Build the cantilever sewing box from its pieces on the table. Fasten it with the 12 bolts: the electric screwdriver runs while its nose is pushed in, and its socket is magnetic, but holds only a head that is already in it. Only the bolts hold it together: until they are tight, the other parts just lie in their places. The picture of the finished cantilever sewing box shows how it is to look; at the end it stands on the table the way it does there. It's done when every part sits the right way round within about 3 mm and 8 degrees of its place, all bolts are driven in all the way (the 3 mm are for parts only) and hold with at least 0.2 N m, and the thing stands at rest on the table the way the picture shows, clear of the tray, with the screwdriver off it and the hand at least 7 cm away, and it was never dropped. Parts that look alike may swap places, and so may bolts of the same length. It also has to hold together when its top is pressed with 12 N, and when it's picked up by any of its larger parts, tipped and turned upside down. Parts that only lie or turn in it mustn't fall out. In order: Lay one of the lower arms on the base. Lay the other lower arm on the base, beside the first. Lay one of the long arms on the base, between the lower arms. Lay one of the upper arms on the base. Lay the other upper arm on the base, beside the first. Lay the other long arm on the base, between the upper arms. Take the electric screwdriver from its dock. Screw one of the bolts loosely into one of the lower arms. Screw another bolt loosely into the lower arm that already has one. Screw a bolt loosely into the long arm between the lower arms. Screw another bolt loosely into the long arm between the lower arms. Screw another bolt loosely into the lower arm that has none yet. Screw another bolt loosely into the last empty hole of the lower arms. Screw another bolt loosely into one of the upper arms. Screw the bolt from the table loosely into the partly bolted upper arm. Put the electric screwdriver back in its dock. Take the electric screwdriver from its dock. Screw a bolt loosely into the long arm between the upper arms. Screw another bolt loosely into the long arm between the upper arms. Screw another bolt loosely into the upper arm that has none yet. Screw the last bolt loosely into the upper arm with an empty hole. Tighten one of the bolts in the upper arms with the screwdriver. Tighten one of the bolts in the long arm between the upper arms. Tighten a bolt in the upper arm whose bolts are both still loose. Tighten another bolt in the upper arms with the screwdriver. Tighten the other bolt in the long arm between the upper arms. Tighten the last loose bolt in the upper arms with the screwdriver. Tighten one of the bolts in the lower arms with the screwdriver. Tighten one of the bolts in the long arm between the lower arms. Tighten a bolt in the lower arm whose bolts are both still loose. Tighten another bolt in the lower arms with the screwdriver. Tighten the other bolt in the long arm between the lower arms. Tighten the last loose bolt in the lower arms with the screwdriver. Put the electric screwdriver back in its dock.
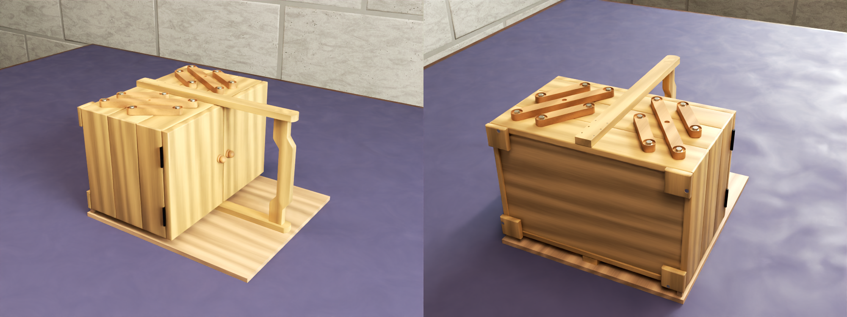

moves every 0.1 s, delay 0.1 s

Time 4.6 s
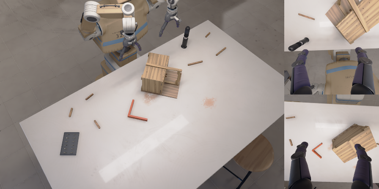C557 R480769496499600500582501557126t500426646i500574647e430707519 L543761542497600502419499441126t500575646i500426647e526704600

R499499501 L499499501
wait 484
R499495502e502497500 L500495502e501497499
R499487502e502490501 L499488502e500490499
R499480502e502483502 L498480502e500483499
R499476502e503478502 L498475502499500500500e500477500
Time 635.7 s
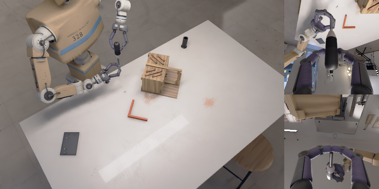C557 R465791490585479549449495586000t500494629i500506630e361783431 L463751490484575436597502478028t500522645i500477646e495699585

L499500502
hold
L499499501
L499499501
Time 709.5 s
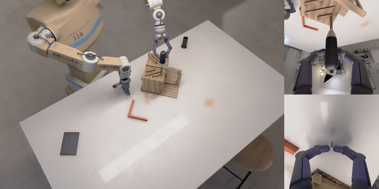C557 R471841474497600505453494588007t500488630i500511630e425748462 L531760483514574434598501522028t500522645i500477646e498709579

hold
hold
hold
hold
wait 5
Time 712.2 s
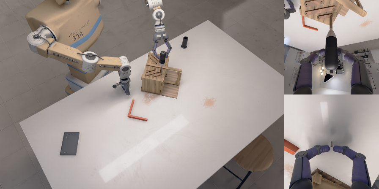C557 R471840474497600505453494588007t500488630i500511630e425748463 L531760483514574434598501522028t500522645i500477646e498709579

hold
hold
hold
hold
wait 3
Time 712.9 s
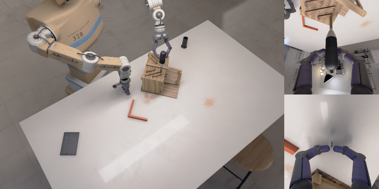C557 R471841474497600505453494588007t500488630i500511630e425748463 L531760483514574434598501522028t500522645i500477646e498709579

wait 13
Lt500471486
hold
hold
hold
hold
hold
hold
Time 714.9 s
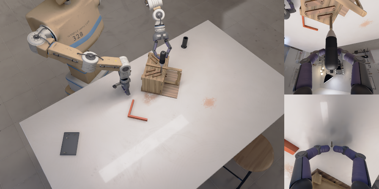C557 R471841474497600505453494588007t500488630i500511630e425748463 L531760483514574434598501522028t500522645i500477646e498709579

hold
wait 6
L498497500
L498496500
L498495500
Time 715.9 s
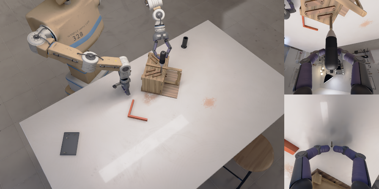C557 R471841474497600505453494588007t500488630i500511630e425748463 L531760483514574434598501522028t500522645i500477646e498709579

hold
hold
L498498500
L498499500
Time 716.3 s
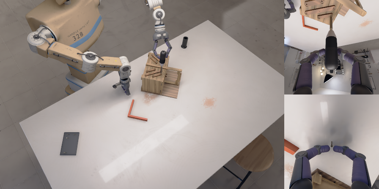C557 R471841474497600505453494588007t500488630i500511630e425748462 L531760483514574434598501522028t500522645i500477646e498709579

L498500500
L498500500
L498500501
hold
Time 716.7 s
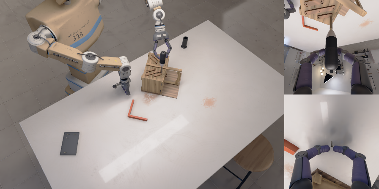C557 R471841474497600505453494588007t500488630i500511630e425748462 L531760483514574434598501522028t500522645i500477646e498709579

L498500501
L498500500
L498498500
L498499500
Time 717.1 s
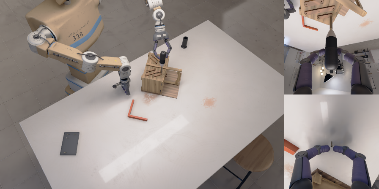C557 R471840474497600505453494588007t500488630i500511630e425748463 L531761483514574434598501522028t500522645i500477646e498710579

hold
L497497501
hold
hold
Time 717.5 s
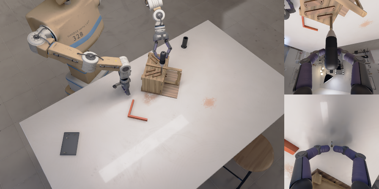C557 R471841474497600505453494588007t500488630i500511630e425748462 L531761483514574434598501522028t500522645i500477646e498710579

hold
hold
hold
Lt500472487
hold
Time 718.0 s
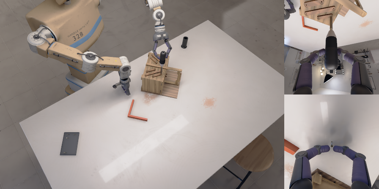C557 R471841474497600505453494588007t500488630i500511630e425748462 L531761483514574434598501522028t500522645i500477646e498710579

hold
hold
hold
hold
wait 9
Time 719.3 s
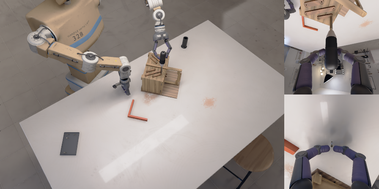C557 R471841474497600505453494588007t500488630i500511630e425748462 L531761483514574434598501522028t500522645i500477646e498710579

hold
hold
hold
hold
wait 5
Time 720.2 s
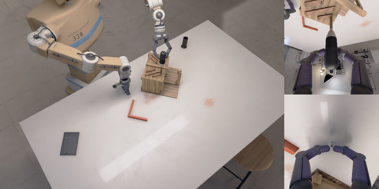C557 R471841474497600505453494588007t500488630i500511630e425748462 L531761483514574434598501522028t500522645i500477646e498710579

hold
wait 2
L498498500
L498499500
L497500500
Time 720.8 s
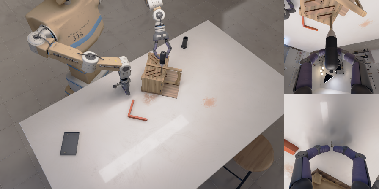C557 R471841474497600505453494588007t500488630i500511630e425748462 L531761483514574434598501522028t500522645i500477646e498710579

hold
L498498500
L498499499
L497500500
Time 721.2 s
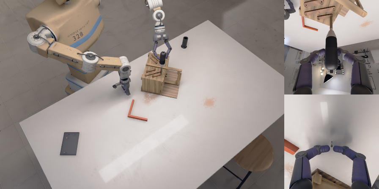C557 R471841474497600505453494588007t500488630i500511630e425748462 L531762483514574434598501522028t500522645i500477646e498710579

L497500500
L498499501
L498500501
hold
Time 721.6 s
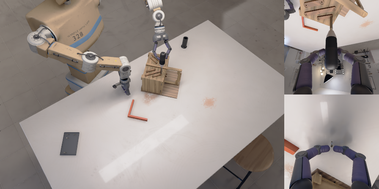C557 R471840474497600505453494588007t500488630i500511630e425748462 L531762483514574434598501522028t500522645i500477646e498710579

L498498500
hold
L498498500
hold
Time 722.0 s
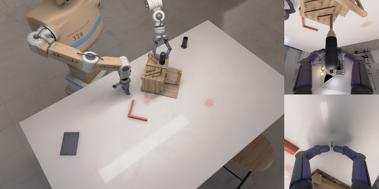C557 R471841474497600505453494588007t500488630i500511630e425748463 L531762483514574434598501522028t500522645i500477646e498710579

hold
hold
hold
hold
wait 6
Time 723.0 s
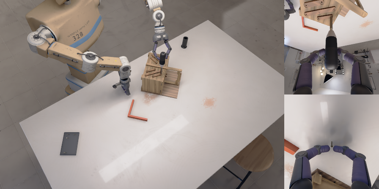C557 R471841474497600505453494588007t500488630i500511630e425748462 L531762483514574434598501522028t500522645i500477646e498710579

hold
hold
hold
hold
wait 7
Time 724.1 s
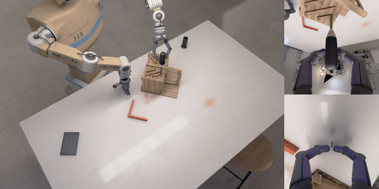C557 R471841474497600505453494588007t500488630i500511630e425748463 L531762483514574434598501522028t500522645i500477646e498710579

hold
hold
hold
hold
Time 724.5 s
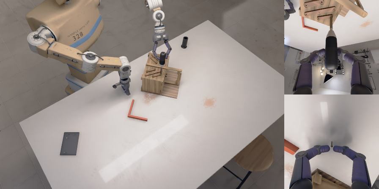C557 R471841474497600505453494588007t500488630i500511630e425748463 L531762483514574434598501522028t500522645i500477646e498710579

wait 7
L498497500
L498496501
L497496501
L497496500
L497498500
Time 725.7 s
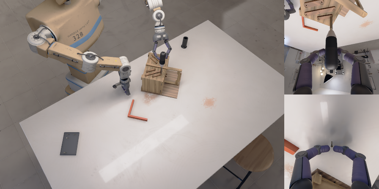C557 R471841474497600505453494588007t500488630i500511630e425748462 L531762483514574434598501522028t500522645i500477646e498710579

L497499500
L498499500
L498499500
L498500500
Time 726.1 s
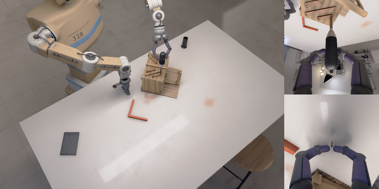C557 R471841474497600505453494588007t500488630i500511630e425748462 L531762483514574434598501522028t500522645i500477646e498710579

L498500500
hold
hold
L498498501
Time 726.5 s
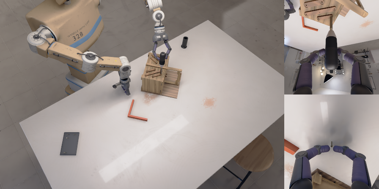C557 R471840474497600505453494588007t500488630i500511630e425748462 L531762483514574434598501522028t500522645i500477646e498711579

hold
L498498500
hold
hold
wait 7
